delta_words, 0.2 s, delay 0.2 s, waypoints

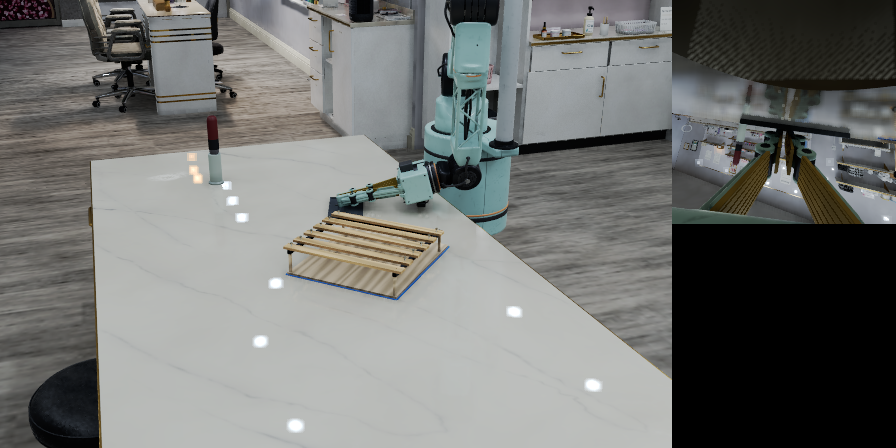R 16 762 2061, -97 25 4, -4 0 -100, 5. Base. Camera 786, 0 38 93, 100 1 0

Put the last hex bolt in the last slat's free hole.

R left 5 up 7 near 4 tipright 1 close 5 B500500500
